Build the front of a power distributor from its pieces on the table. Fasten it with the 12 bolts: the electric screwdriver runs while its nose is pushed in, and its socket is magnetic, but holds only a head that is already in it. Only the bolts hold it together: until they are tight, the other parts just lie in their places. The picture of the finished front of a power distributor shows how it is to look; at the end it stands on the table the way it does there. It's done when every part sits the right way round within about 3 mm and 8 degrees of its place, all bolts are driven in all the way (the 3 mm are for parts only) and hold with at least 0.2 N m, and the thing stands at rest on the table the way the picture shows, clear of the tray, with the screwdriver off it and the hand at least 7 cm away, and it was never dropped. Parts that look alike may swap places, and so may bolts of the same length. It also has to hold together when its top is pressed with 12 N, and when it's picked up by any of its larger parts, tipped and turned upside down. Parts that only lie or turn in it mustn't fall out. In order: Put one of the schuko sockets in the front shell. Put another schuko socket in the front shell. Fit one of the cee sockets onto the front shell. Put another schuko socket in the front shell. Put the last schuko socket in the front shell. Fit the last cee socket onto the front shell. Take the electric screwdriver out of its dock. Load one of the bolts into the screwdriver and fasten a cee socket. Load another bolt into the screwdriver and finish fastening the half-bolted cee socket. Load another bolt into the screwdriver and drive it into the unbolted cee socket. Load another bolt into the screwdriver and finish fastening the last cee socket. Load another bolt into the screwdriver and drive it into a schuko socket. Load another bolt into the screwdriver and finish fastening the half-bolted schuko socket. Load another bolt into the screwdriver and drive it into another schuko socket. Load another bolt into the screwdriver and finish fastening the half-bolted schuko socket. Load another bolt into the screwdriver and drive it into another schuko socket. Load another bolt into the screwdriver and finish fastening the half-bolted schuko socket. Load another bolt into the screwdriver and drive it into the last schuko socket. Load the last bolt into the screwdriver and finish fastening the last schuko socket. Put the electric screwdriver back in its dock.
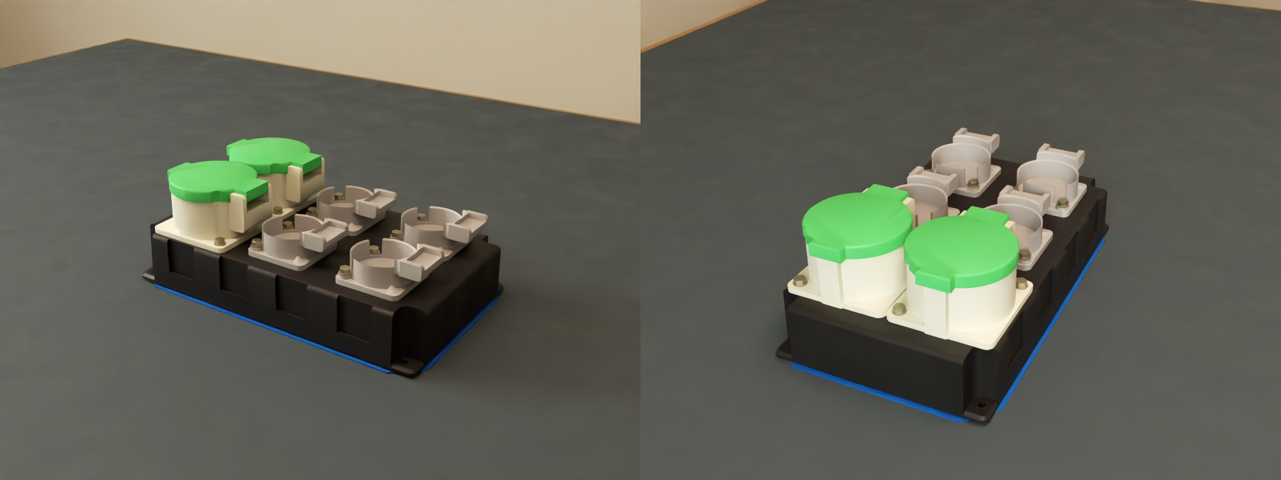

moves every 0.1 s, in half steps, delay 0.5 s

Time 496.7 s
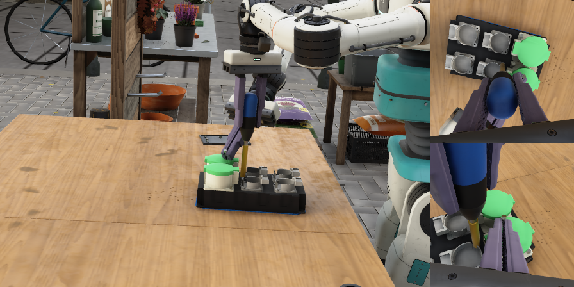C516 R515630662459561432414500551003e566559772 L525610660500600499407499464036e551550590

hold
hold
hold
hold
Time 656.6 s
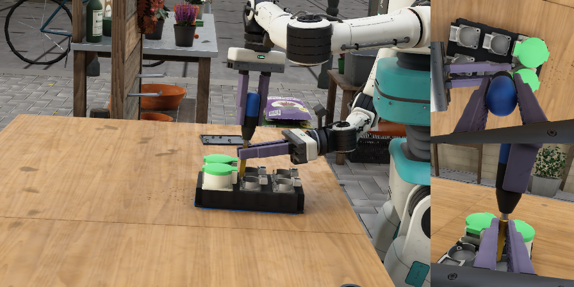C516 R521627660404513477477501597012e615615745 L526610662496599490407492465036e548549595

R501498493498464501500 L502502499
R503498492500466500500 L500502500496500496500
R504498494498466501500
R504498494498464501500 L502502499496500496500
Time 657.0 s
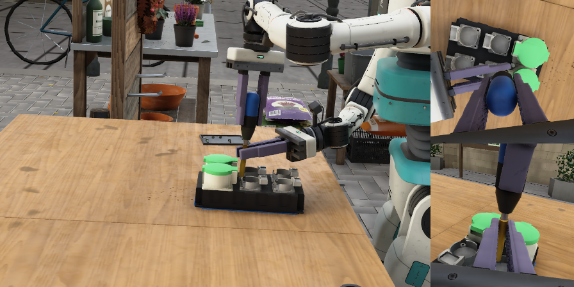C516 R521627660410513459459502591012e612613754 L526610662496599489407493464036e548549596

R504498494498464501500 L502502499
R503498492500466500500 L500502500497500495500e495490509
R503498492500466500500 L500502500497500495500
R504500494500466500500 L502502499497500495500e495484509
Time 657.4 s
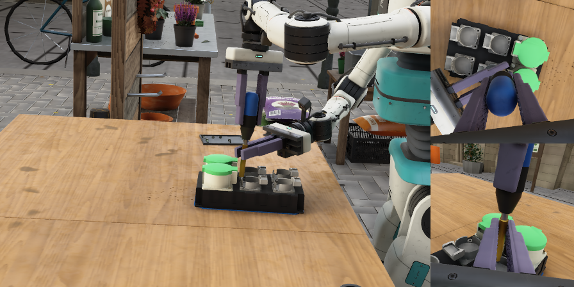C516 R522627659423513437437501577012e606608767 L526610662497599488407493464036e547549598

R504500496500466500500e506512472 L502502499
R504500496500466500500 L502502499497500495500
R504500496499466498500
R504500496500466500500 L502502499497500495500
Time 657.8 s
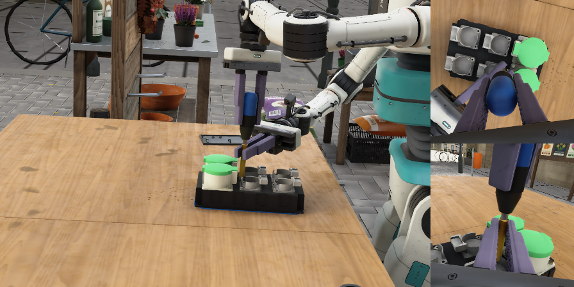C516 R523627658443513418418501557012e603604773 L525610662499599487407494464036e547548599

R504500496500466500500 L500502500
R504500496500466500500 L500502500497500495500
R505500497502466499500 L500502500497498495500
R505500497502464499500
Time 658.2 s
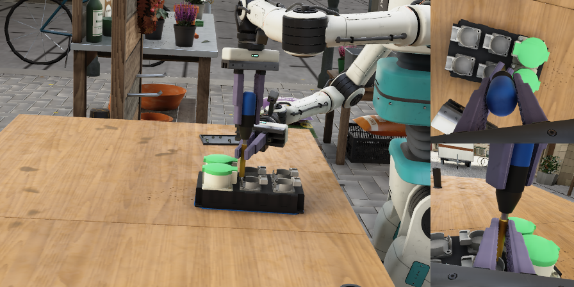C516 R524627658468512406406501533012e604607769 L525610663501599486407496465036e546546600

R505500497502464499500 L502502499499500494500
R504502498502466499500 L501502497
R504500498503470501500 L502502499
R504502498503478501500 L502502499
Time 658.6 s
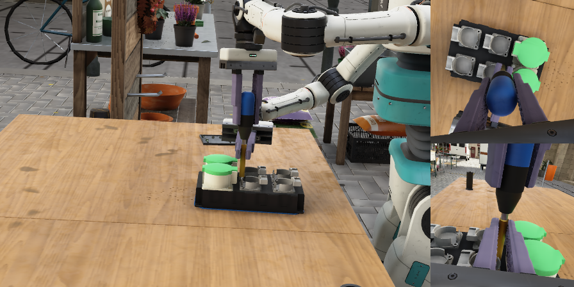C516 R525627657493512401400501507012e593603763 L524610663503599486407497464036e546546601

R504500498502484499500 L502502499498500496500
hold
L502502499498500496500
hold
